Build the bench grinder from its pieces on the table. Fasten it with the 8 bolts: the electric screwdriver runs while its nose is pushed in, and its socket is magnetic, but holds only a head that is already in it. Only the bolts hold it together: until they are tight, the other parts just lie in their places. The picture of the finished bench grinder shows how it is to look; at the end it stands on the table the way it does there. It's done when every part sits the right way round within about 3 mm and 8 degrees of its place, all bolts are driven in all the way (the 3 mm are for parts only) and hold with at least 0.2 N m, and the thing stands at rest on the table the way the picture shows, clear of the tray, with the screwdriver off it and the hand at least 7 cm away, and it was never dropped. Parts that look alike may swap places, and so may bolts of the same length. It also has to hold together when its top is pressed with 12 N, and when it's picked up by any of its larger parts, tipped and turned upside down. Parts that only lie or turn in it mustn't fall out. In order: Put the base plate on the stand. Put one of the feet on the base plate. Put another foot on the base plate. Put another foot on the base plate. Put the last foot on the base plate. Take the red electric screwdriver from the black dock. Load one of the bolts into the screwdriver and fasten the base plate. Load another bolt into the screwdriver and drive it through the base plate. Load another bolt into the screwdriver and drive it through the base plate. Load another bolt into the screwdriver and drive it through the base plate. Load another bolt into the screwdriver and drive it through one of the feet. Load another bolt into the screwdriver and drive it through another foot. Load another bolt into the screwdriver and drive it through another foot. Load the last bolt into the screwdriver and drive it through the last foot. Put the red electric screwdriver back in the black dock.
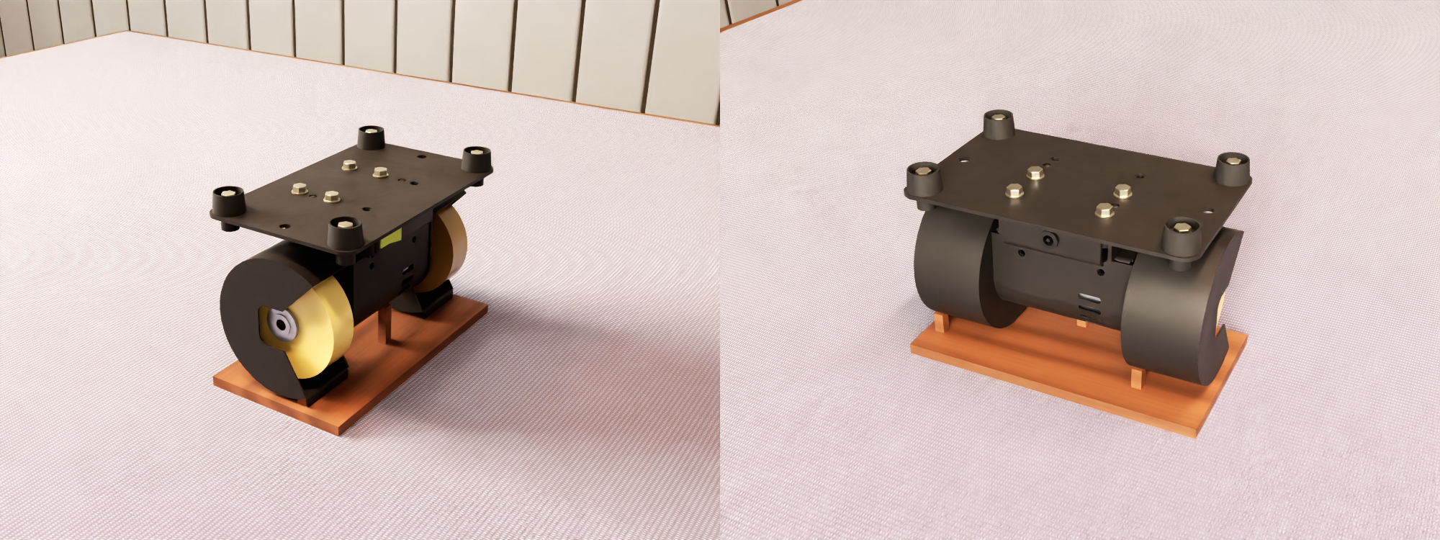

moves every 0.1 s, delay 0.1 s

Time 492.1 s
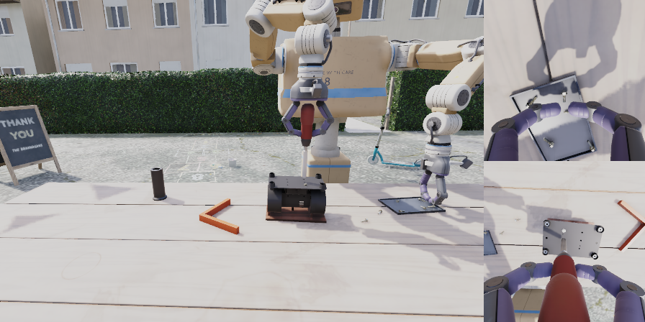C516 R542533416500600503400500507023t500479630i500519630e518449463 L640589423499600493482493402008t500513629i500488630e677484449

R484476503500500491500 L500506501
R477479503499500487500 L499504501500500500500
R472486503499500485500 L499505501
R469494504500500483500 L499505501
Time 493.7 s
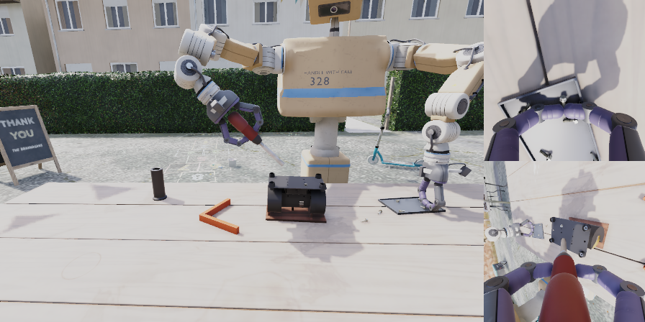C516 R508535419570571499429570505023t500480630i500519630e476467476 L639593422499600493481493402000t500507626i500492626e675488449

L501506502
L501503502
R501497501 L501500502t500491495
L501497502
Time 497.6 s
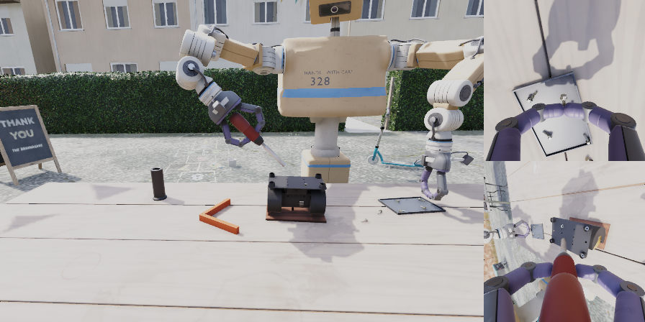C516 R510536419570571499429570505023t500480630i500519630e475467477 L639584423498600493487493401000t500507628i500492628e679482449

R518500501 L493488499500472509500
R522501501 L491489499501467510500
R525500501 L489491498503464512500
R527500501 L488493498503463513500
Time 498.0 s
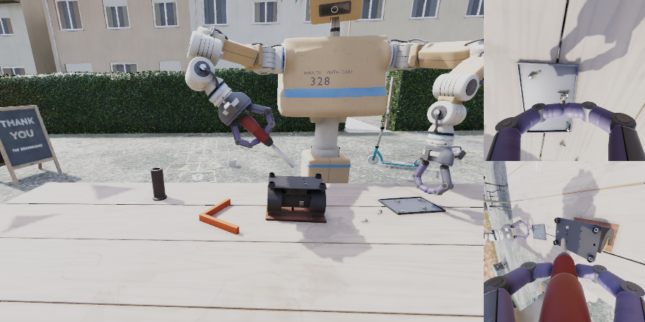C516 R518537419570572499429570505023t500480630i500519630e475469477 L635580422488599491531495405000t500507628i500492628e685484451

R529501500 L486494498504463513500
R530502500 L485494497506463513500e505509503
R531502500 L484496497507463513500
R531501500 L484497498508464514500
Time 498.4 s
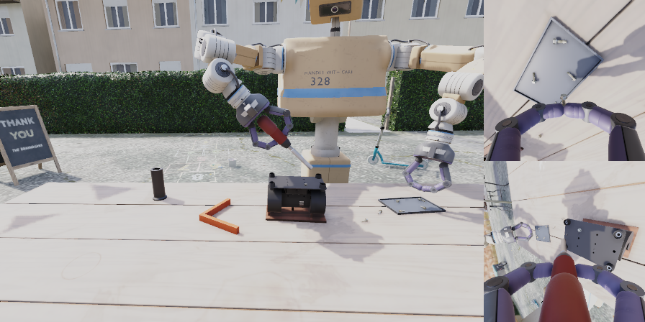C516 R531538418570572499429570505023t500480630i500519630e477472475 L628577420475596488577512437000t500507628i500493628e689489453

R531501499500501500500 L484498497509464514500
R530502499 L484499496510465514500
R529503500 L483499496511465515500i500517487
R529504499 L483498496512466515500
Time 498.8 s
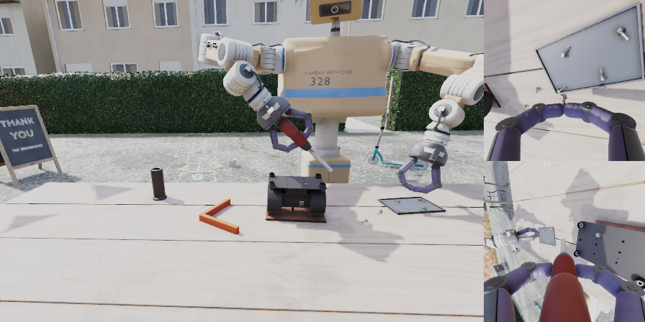C516 R544540417570572499429570506023t500480630i500519630e481474472 L620577418463592485593536488000t500507628i500493628e691496455

R529506499 L483499497513466516500e500515504
R529506499 L483500498514466516500
R528506500 L484500499515468516500
R527507501 L484500498516469516500
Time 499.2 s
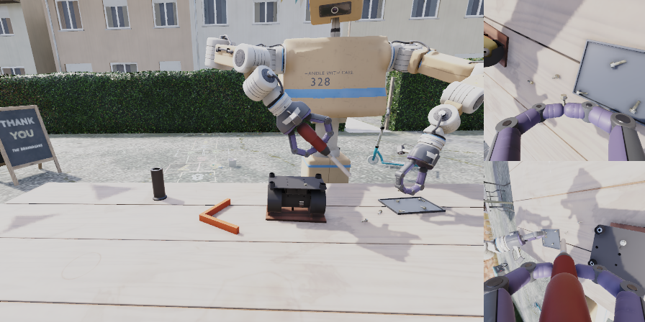C516 R556544415570572499429570506023t500480630i500519630e487478468 L612577416451585482574552543000t500507628i500493628e691503458

R524509502 L484501497517469516500
R522511501 L483501497519469517500
R520511500 L484501497520470518500t500492495
R518510501 L485500498519472517500i500517486
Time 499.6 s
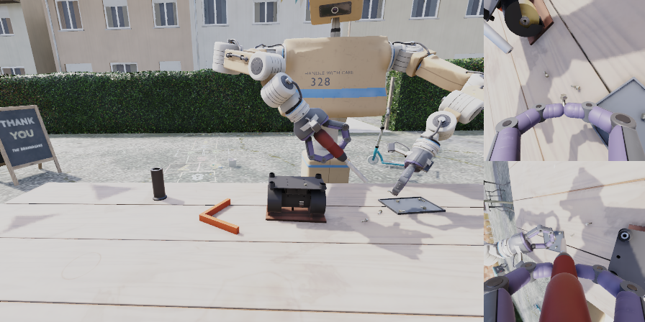C516 R567549415570572499429570506023t500480630i500519630e493482465 L604578414440578479532546583000t500507628i500493628e689512461

R513508502 L486500499518475515500
R508506502 L489500499515480513500
R506505502 L492500499510486510500
R505503502t500513493 L495499500505492505500
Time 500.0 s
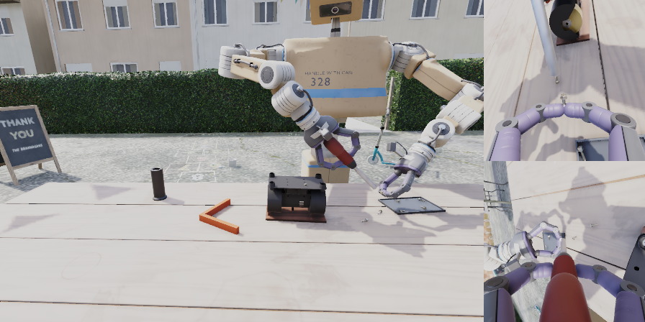C516 R572553415570572499429570506023t500480630i500519630e496484463 L599578413433570476492525597000t500507628i500493628e688519465

R503502502 L497499501502496502500
R502501501 L499499502
hold
L501498501
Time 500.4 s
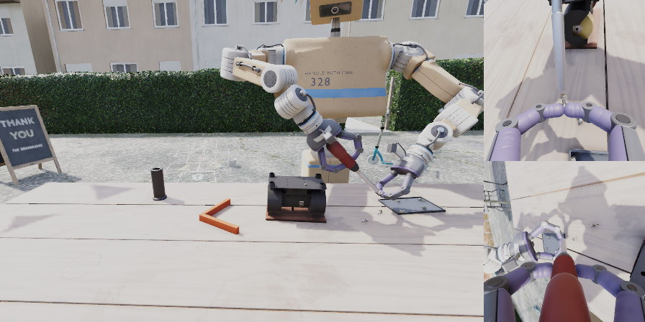C516 R574555415570572499429570506023t500480630i500519630e497485463 L598579413432569475486521597000t500507628i500493628e687520465

hold
hold
hold
hold
hold
hold
hold
hold
hold
hold
hold
hold
hold
hold
Lt500492496
hold
hold
hold
Li500517485
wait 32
R500499502 Li500518484
R502501503498498500500
R503502503497497500500
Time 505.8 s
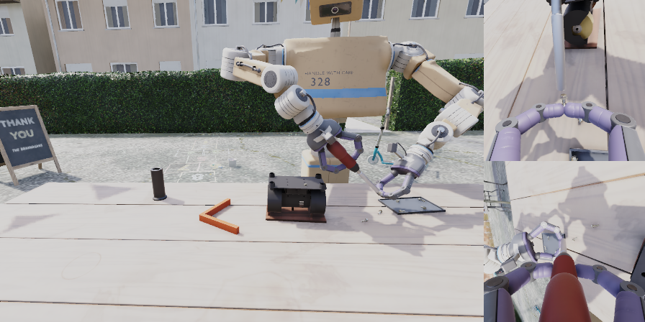C516 R574555415570572499429570505023t500480630i500519630e497485463 L598578413432569475486522597000t500507628i500493628e687520465

R503501503
hold
hold
R500499501498499501500
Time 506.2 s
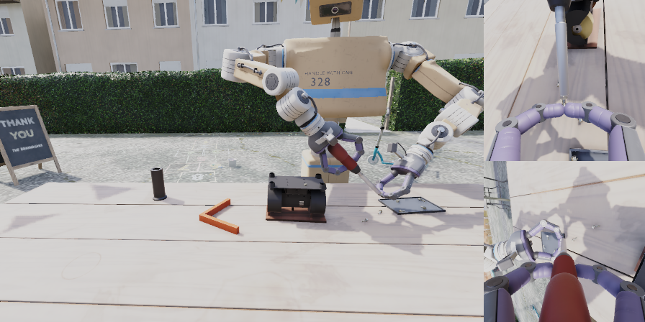C516 R575556415570572499429570502023t500480630i500519630e497486463 L598578413432569475486522597000t500507628i500493628e687520465

R501499501495496501500
R501498502495495500500 Lt500493497
R501498502500500500500
R501499502506505500500
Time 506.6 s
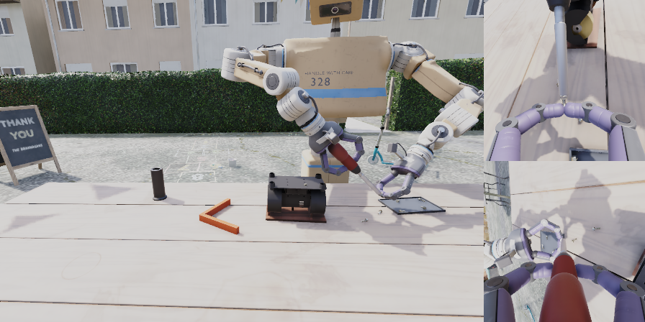C516 R575556415570572498428569496023t500480630i500519630e497485463 L598579413432569475486522597000t500507628i500493628e687520465

R501500502508508500500
R501500501507507500500
R501499502502502500500
R501498502498498500500
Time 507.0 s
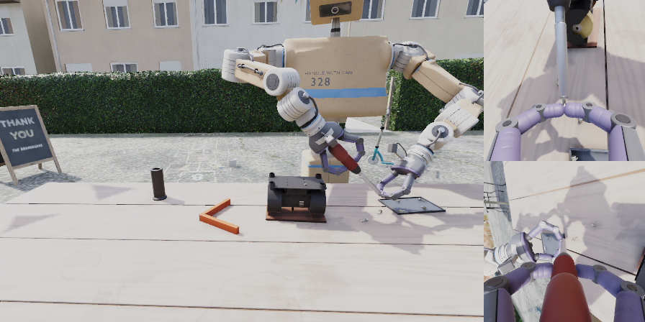C516 R575556415570572499429569509023t500480630i500519630e498486463 L598579413432569475486522597000t500507628i500493628e687520465

R500498502496496500500
R500499502496496500500
hold
hold
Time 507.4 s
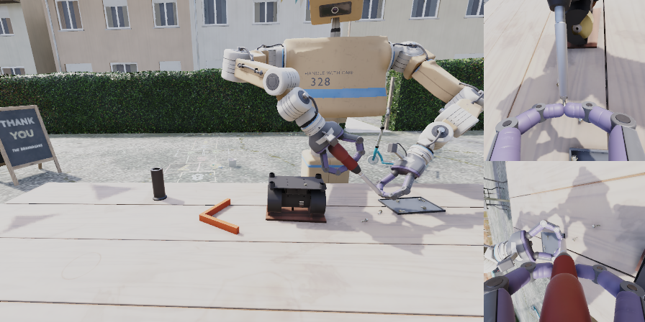C516 R575556415570572499428570502023t500480630i500519630e498486463 L598579413432569475486522597000t500507628i500493628e687520465

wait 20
Li500518483
hold
hold
hold
hold
hold
hold
hold
hold
hold
hold
hold
hold
hold
hold
Ri500478485
hold
hold
R500497501
R498496501
hold
R499497502
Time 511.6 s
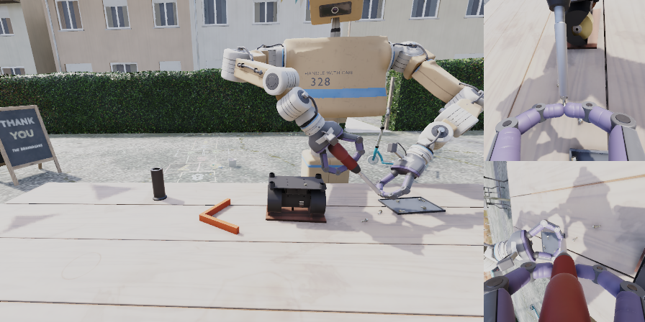C516 R575556415570572499428570502023t500480630i500519630e497486463 L598578413432568475486522597000t500507628i500493628e687520465

R501497502
R501498501
R501499501497498501500
R501499502494495501500
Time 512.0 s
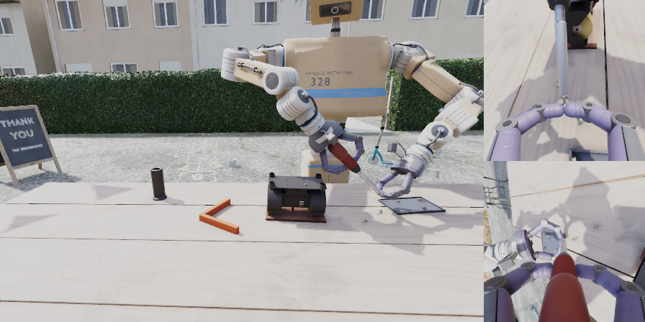C516 R575556415570572499428570501023t500480630i500519630e497485463 L598578413432569475486522597000t500507628i500493628e687520465

R501498502497497500500
R500498502503503500500
R500499501507507500500
R500499501508508499500
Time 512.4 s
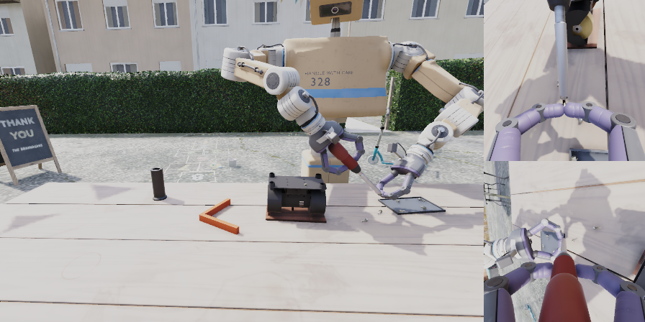C516 R575556415569572498428569501023t500480630i500519630e498486463 L598579413432569475486522597000t500507628i500493628e687520465

hold
R501498502499499500500i500478486
R501498502497497501500
R500498502496496501500
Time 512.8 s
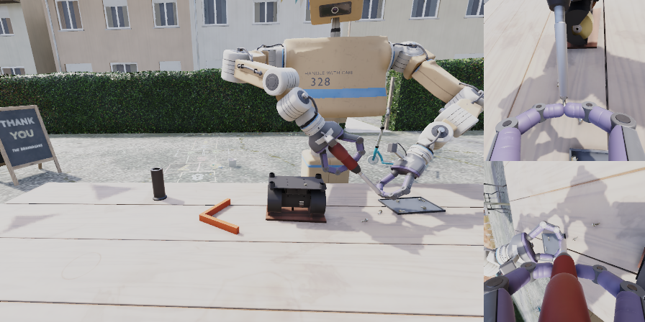C516 R575556415570571499429570507023t500480630i500519630e498486463 L598579413432569475486522597000t500507628i500493628e687520465

R499498501497497500500
R499498501
hold
hold
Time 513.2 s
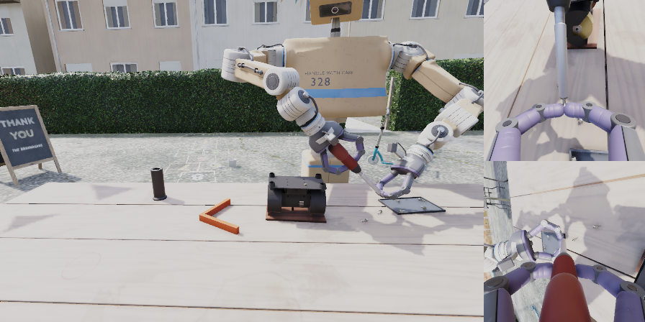C516 R575556415570571499429570502023t500480630i500519630e498486463 L598578413432569475486522597000t500507628i500493628e687520465

hold
hold
Lt500493498
hold
hold
Li500518482
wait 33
R499497502
hold
R499498501
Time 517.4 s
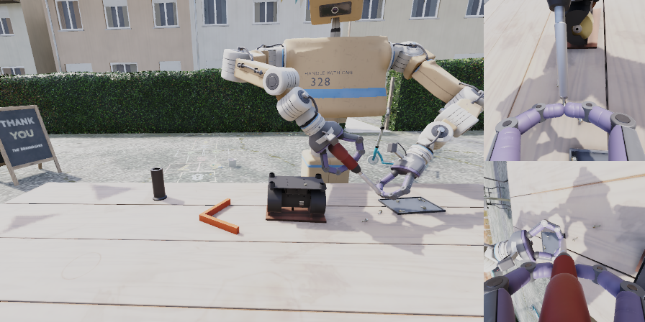C516 R575556415570572499428570502023t500480630i500519630e497486463 L598578413432569475486522597000t500507628i500493628e687520465

R500499501
R500500501
R501500501497498501500
R502499502493494501500
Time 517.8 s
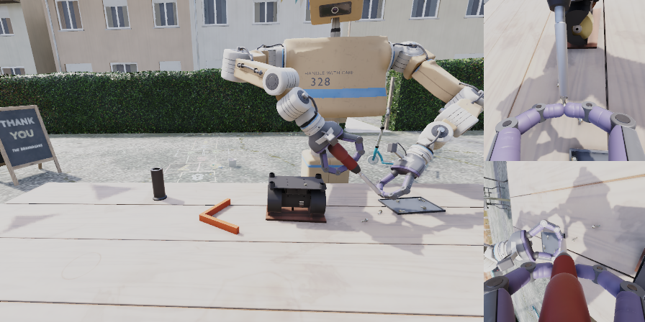C516 R575556415570572498428570502023t500480630i500519630e498486463 L598579413432569475486522597000t500507628i500493628e687520465

R502498502491491501500
R501499502490490501500
R500500502491491500500
R500500501494494500500
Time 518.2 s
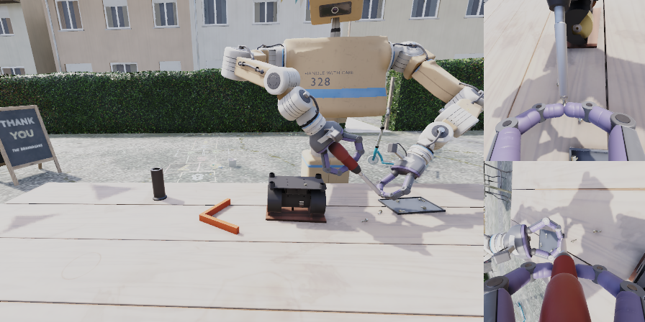C516 R575556415569572498428568483023t500480630i500519630e498485463 L598579413432569475486522597000t500507629i500496625e687520465

R499499501498499500500 Lt500487491i500515492
R500498501504504500500 L500499501
R500498501500499500500 Lt500488492
L500498501t500489493i500517489
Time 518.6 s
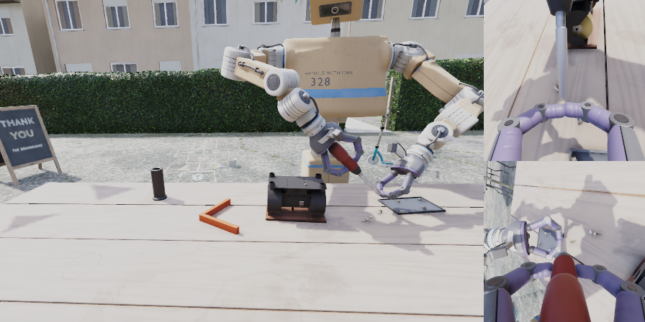C516 R575557415569572498429568482023t500480630i500519630e498485463 L598578413432569475486522597000t500505628i500495627e687520465

hold
hold
Lt500488492
Li500518488
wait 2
R499497502
R495494502
